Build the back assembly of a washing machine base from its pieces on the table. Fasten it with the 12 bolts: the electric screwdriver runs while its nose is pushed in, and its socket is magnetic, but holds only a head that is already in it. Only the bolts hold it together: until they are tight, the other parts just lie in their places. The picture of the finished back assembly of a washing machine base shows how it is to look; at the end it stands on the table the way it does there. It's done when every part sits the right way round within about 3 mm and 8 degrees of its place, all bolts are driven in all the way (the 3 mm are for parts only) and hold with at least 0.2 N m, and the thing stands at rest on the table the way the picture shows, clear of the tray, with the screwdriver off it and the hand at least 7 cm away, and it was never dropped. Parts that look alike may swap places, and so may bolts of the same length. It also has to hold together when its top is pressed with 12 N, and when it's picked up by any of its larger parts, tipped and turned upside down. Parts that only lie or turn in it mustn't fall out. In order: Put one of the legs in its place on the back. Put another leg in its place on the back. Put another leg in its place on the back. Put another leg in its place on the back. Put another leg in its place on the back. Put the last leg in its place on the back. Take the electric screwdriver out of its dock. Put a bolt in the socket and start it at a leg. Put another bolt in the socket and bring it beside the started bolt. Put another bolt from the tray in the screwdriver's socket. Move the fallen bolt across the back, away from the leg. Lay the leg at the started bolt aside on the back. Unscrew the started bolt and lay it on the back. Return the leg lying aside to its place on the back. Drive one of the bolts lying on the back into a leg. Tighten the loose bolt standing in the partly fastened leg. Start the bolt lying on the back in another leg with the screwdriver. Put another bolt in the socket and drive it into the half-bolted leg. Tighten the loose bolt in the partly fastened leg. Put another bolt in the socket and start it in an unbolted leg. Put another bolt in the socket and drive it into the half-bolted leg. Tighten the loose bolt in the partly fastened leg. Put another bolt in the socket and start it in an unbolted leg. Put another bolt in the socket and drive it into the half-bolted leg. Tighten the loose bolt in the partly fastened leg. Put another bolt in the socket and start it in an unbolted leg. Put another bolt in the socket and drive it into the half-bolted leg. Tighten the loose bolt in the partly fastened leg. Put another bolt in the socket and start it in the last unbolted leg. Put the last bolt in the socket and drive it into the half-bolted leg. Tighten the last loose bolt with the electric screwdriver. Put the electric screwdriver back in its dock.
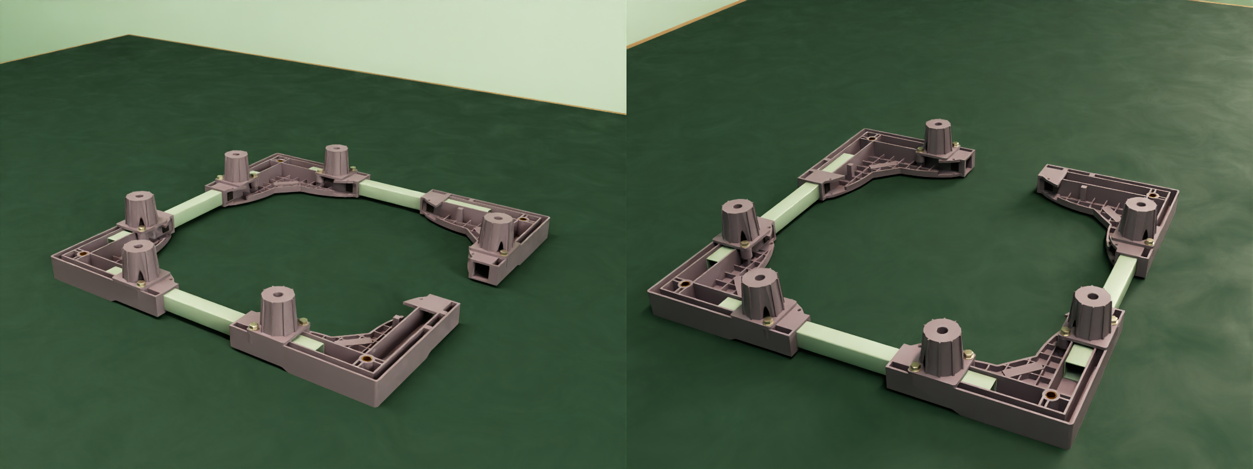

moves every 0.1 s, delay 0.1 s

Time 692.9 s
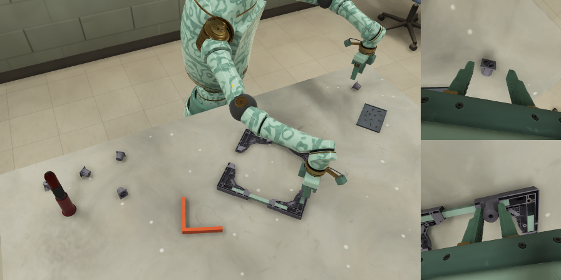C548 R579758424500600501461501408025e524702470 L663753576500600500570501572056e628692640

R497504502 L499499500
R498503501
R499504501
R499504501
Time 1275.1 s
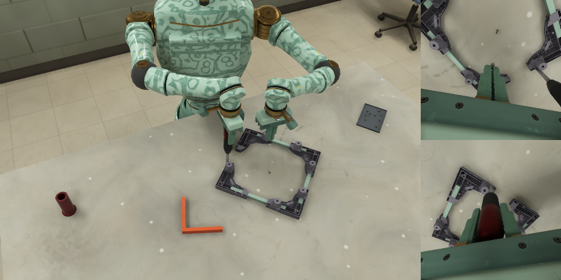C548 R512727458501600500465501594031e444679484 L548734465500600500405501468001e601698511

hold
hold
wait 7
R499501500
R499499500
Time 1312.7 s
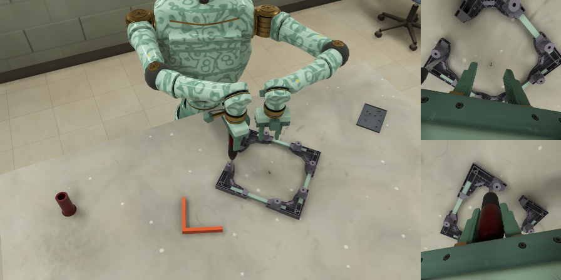C548 R516725450501600500465501594031e454682487 L548734464499600500600501507046e603678511

R499499500
R499499499
R500499500
R501499501
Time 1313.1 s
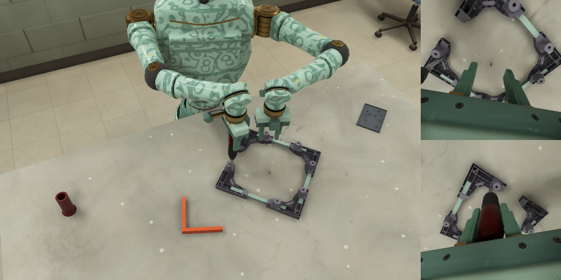C548 R516725450501600500465501594031e454682487 L548734464499600500600501507046e603678511

R501499501
R501499501
R500499502
R499499501
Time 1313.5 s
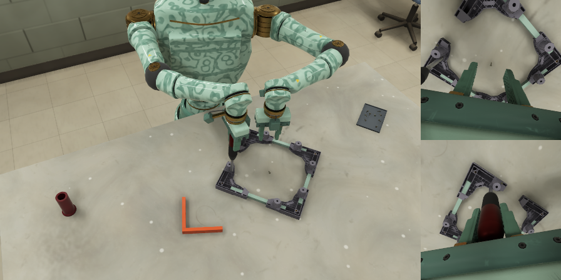C548 R516725450501600500465500594031e455682487 L548734464499600500600501507046e603678512

hold
R499499500
R500499500
hold
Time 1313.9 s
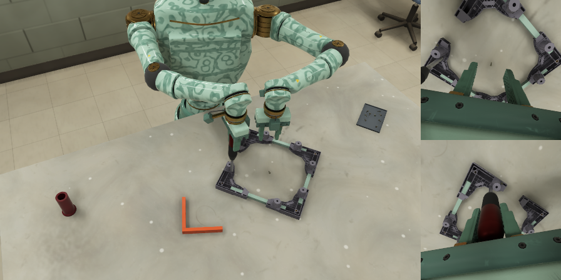C548 R516726450501600500465501593031e454682487 L548734464499600500600501507046e603678511

R501499501
hold
R500500501
R499500501
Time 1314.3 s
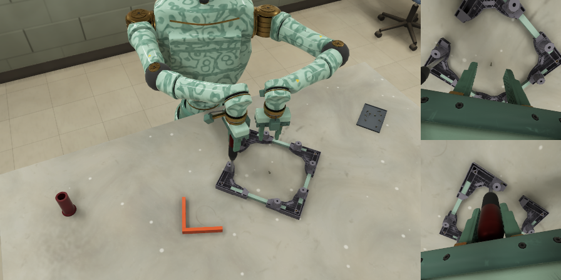C548 R516726450501600500465500594031e455682487 L548734464499600500600501507046e603678511

R497500500
hold
R497499500
hold
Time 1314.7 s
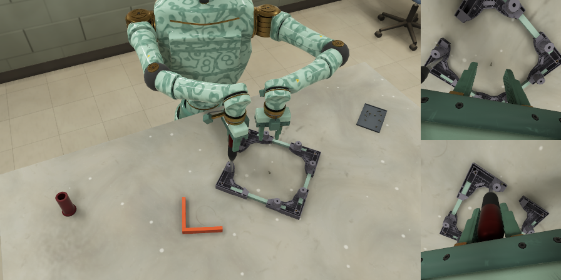C548 R516726450501600500464501593031e454683487 L548734464499600500600501507046e603678512

R500499500
hold
hold
hold
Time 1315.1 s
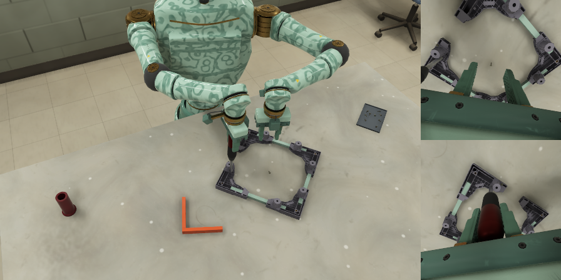C548 R515726450501600500464500593031e454683487 L548734464499600500600501507046e603678511

R500499501
hold
hold
R499499500
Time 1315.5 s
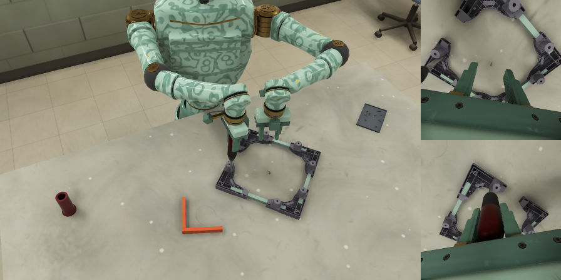C548 R516726450501600500465501593031e454683487 L548734464499600500600501507046e603678511

hold
hold
hold
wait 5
Re502505500
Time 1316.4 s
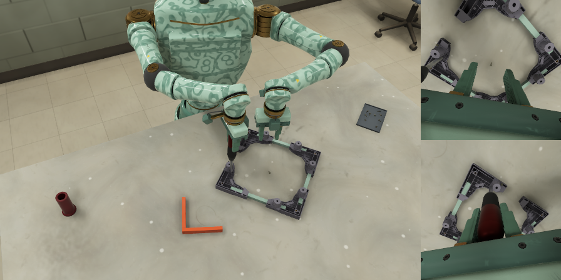C548 R515726450501600500465501593031e454683487 L548734464499600500600501507046e603678512

hold
hold
hold
hold
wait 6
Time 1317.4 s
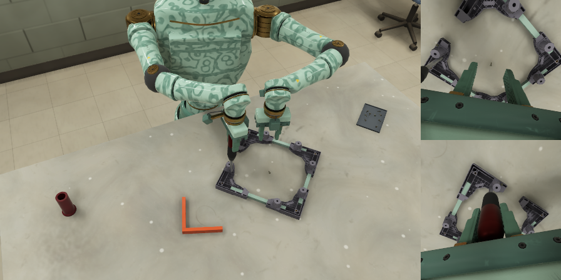C548 R515726450501600500465501593031e454684487 L548734464499600500600501507046e603678511

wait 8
R500499500
R500498499
R501498499
R501499501
hold
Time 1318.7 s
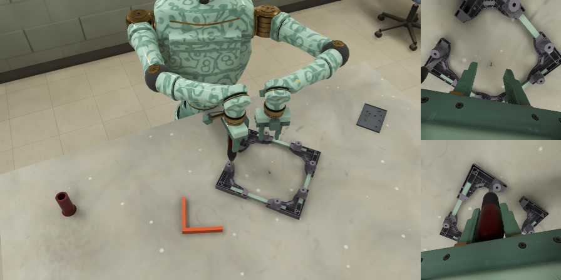C548 R516726449501600500465500594031e455684487 L548734464499600500600501507046e603678511

R499499502
hold
R499499500
R499499499
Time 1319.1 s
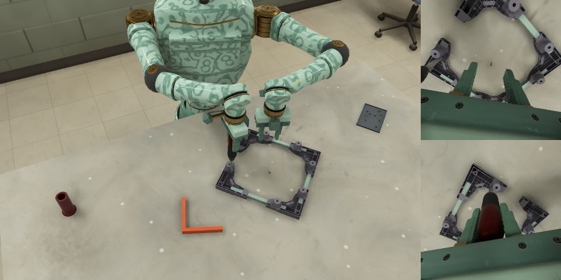C548 R516726450501600499465501594031e454684487 L548734464499600500600501507046e603678511

R500499499
hold
R501499501
hold
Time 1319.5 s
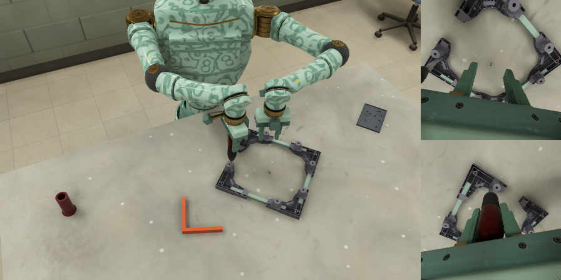C548 R516726449501600500465500593031e454684487 L548734464499600500600501507046e603678511

R500499501
hold
R499499500
hold
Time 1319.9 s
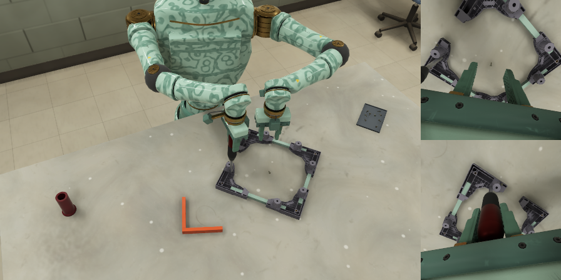C548 R516726450501600500464500593031e454684487 L548734464499600500600501507046e603678511

hold
R500499500
hold
hold
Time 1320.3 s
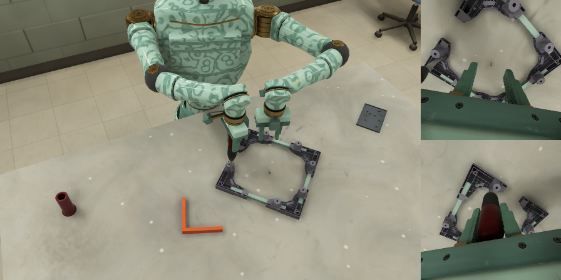C548 R516726450501600500465500593031e454684487 L548734464499600500600501507046e603678511

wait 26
R500501501
R501502501
R501503501
R501504500
R500504500
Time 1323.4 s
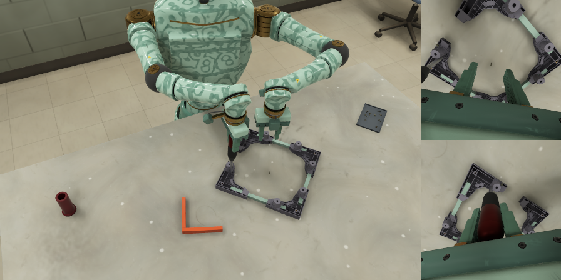C548 R516727450501600500465501594031e454684487 L548734464499600500600501507046e603678511

hold
hold
hold
R500503500
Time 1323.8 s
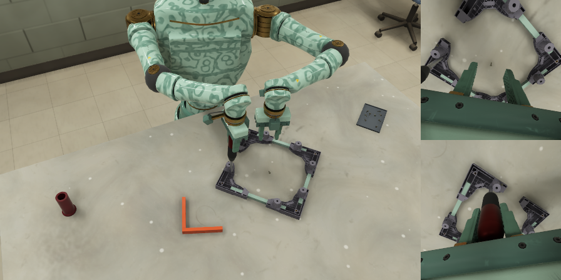C548 R516727450501600500465501593031e454685487 L548734464499600500600501507046e603678511

hold
hold
hold
R500503500
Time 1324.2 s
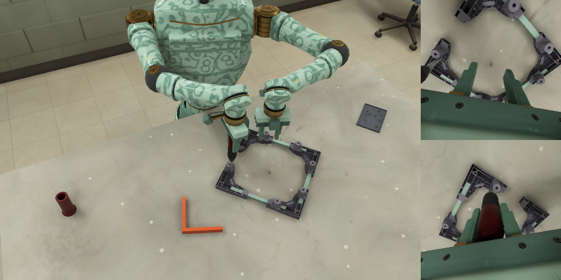C548 R516727450501600500464500593031e454685487 L548734464499600500600501507046e603678511

hold
R500503500
hold
R500503500
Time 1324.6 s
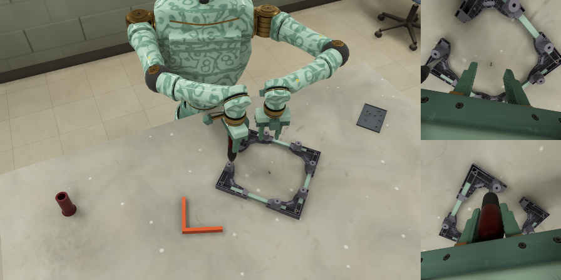C548 R516727450501600500464500593031e454685487 L548734464499600500600501507046e603678511

hold
hold
hold
hold
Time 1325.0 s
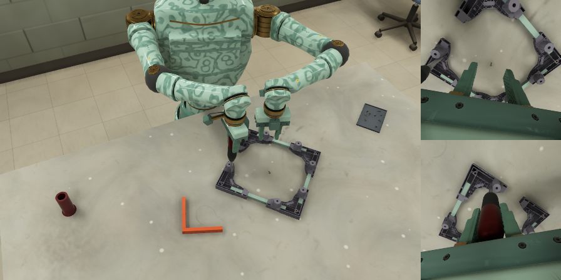C548 R516727450501600500464500593031e454685487 L548734464499600500600501507046e603678511

hold
R500503500
hold
hold
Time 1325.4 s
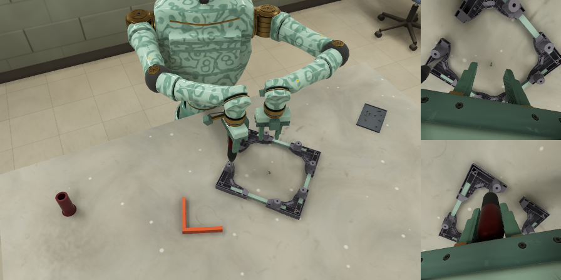C548 R516728450501600500464500593031e454685487 L548734464499600500600501507046e603678511

hold
hold
R500503500
hold
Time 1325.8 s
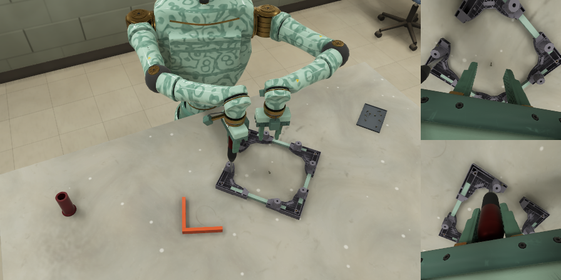C548 R516728450501600500464500593031e454685487 L548734464499600500600501507046e603678511

hold
hold
R499503500
hold
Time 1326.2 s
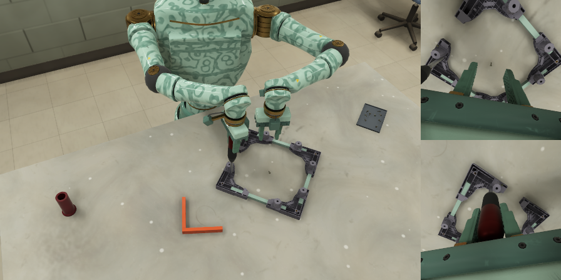C548 R516728450501600499464501593031e454685487 L548734464499600500600501507046e603678511

hold
hold
hold
hold
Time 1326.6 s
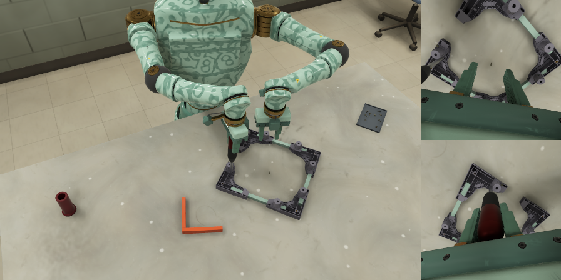C548 R516728450501600499464501593031e454685487 L548734464499600500600501507046e603678511

hold
hold
hold
hold
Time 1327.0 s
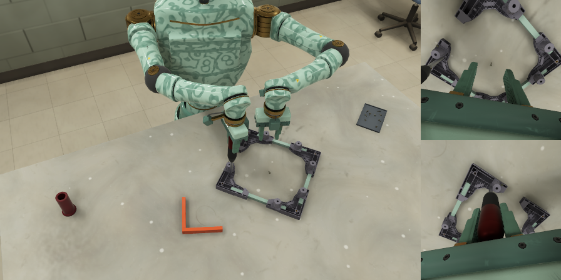C548 R516728450501600499464501593031e454685487 L548734464499600500600501507046e603678511

hold
hold
hold
hold
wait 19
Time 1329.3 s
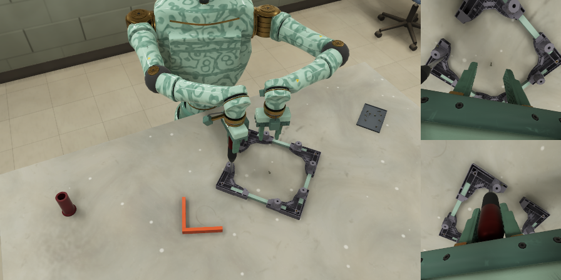C548 R516728450501600499464501593031e454685487 L548734464499600500600501507046e603678511

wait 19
R499502500
R499500500
R497500498501500499500
R494501496503500496500
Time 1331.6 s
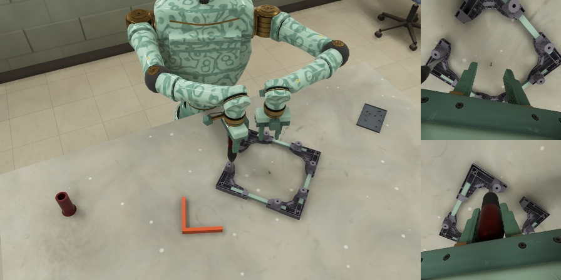C548 R516727449501600500464501593031e454685487 L548734464499600500600501507046e603678511

R491502493505500493500
R488503491507500491500
R487503490507500489500
R486504490507500489500
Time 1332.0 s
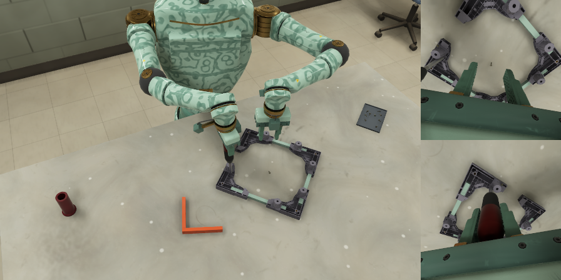C548 R511728446513599509464496593031e449687486 L548734464499600500600501507046e603678511

R486505490507500489500
R487505491507501489500
R488505492507501491500
R491504494505500493500
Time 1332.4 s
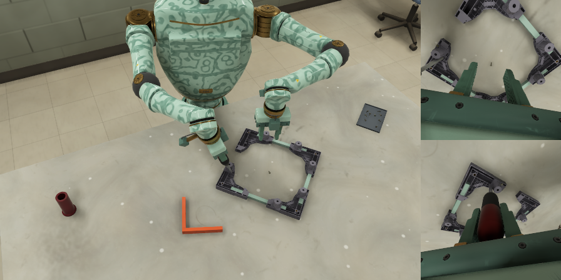C548 R505729442530593521463491593031e443691485 L548734464499600500600501507046e603678511

R494502496503500495500
R496500498
R498498499
R498496500
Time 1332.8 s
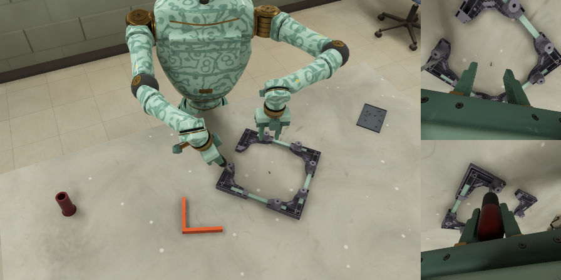C548 R503730440536590525463489592031e442692485 L548734464499600500600501507046e603678511

R499494500
R499491500
R501488502499500501500
R503483503498500503500
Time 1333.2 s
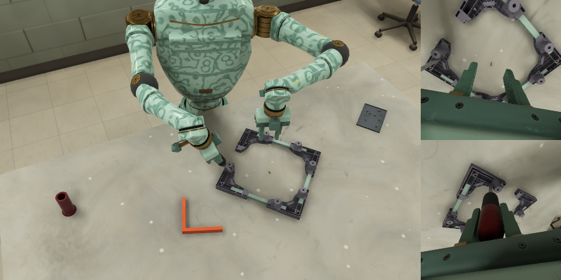C548 R503728440535590524463490592031e442691484 L548734464499600500600501507046e603678511

R503482504497500504500
R502486504
R502489505498500502500
R504490509497500504500
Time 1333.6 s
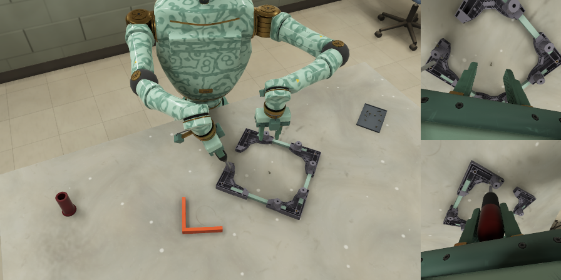C548 R504722441531593521463491593031e442687484 L548734464499600500600501507046e603678511

R508489516495500508500
R512490523492499512500
R514493527490499514500
R513497526491500513500
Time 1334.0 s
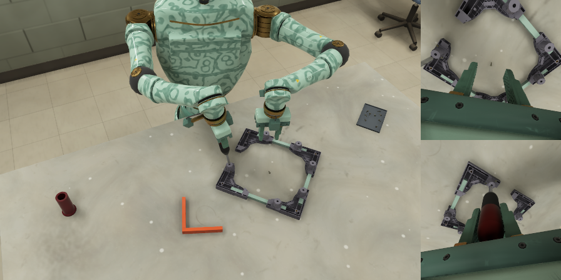C548 R508718449517598511464496593031e442684484 L548734464499600500600501507046e603678511

R511499522492500511500
R508499516494500508500
R504499509497500504500
R501499504
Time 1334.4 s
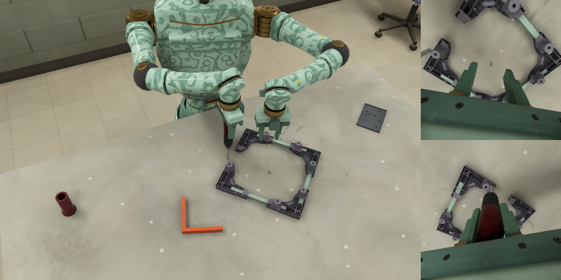C548 R512718457502600500464501593031e446680485 L548734464499600500600501507046e603678511

hold
hold
R500498501500500501500
hold
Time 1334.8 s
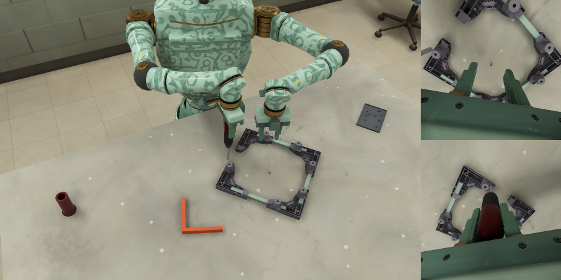C548 R512718458502600500464501593031e446680485 L548734464499600500600501507046e603678511

hold
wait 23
R500499500
R500501500
R500503501
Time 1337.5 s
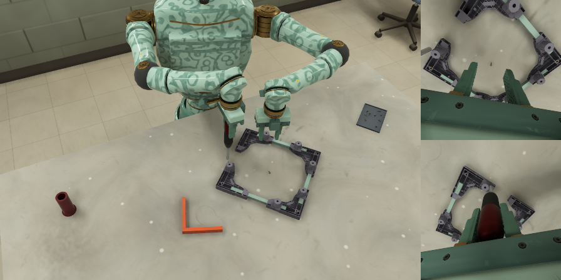C548 R512718458501600500464501593031e447680485 L548734464499600500600501507046e603678511

R500503501
R500503500
R500503500
R500503501
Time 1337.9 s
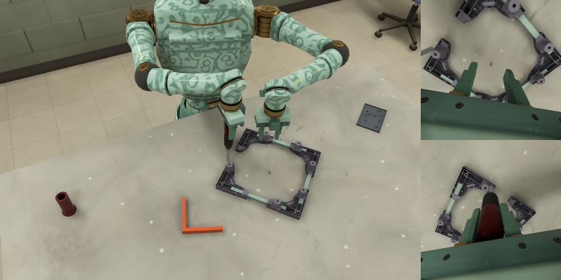C548 R513720457501600500464501593031e447681485 L548734464499600500600501507046e603678511

R500504501
R500504501
R500503500
R500502500
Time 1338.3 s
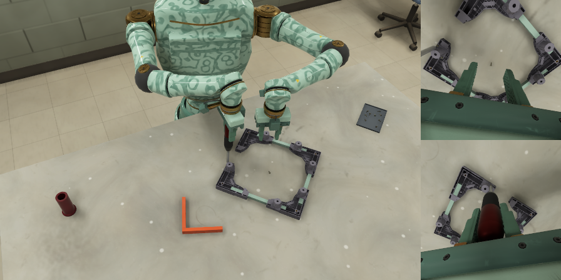C548 R513723457501600500464500593031e447683485 L548734464499600500600501507046e603678511

R500502501
R500503501
R500504501
R500503500
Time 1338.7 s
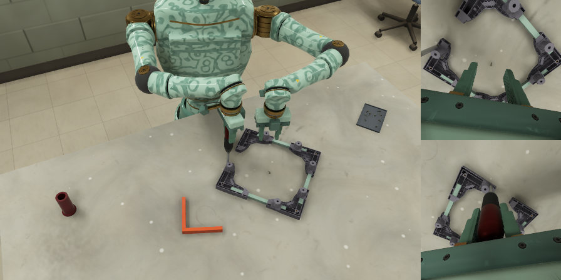C548 R513724457501600500464500593031e447684485 L548734464499600500600501507046e603678511

R500501500
hold
R500499501
hold
R499499501
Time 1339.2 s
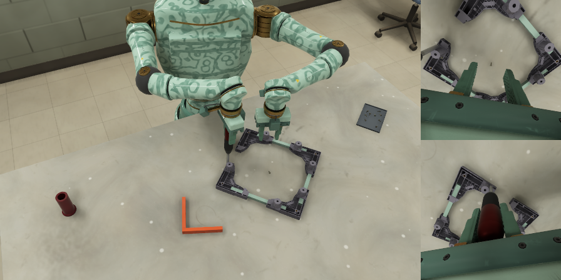C548 R513726457501600500464500593031e447685485 L548734464499600500600501507046e603678511

R499499501
R499500501
hold
hold
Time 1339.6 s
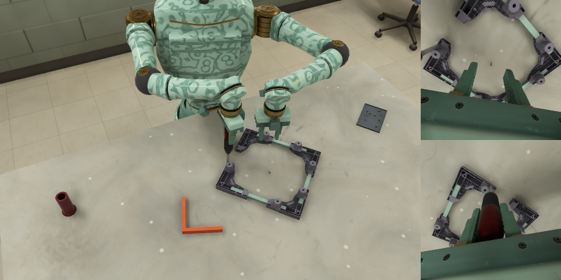C548 R513726457501600500464501593031e446685485 L548734464499600500600501507046e603678511

R500500501500500500500
R500502501
R500503501
R500504501
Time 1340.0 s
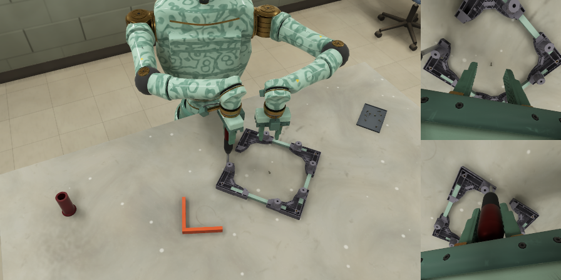C548 R513726457501600499464501593031e446685485 L548734464499600500600501507046e603678511

R500504500
R500504500
hold
R500504500
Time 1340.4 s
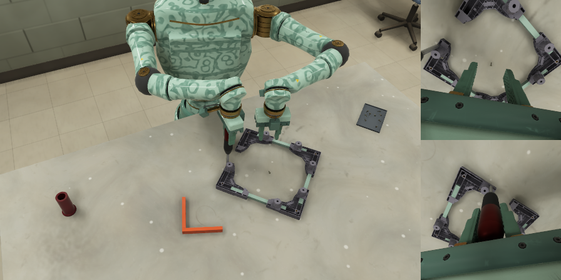C548 R513727458501600500464500593031e446685485 L548734464499600500600501507046e603678511

hold
R500503500
R500503500
R500503500
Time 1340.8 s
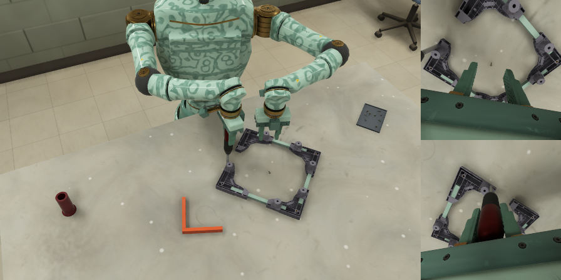C548 R513727458501600500464500593031e446686485 L548734464499600500600501507046e603678511

R500504500
hold
R500504500
hold
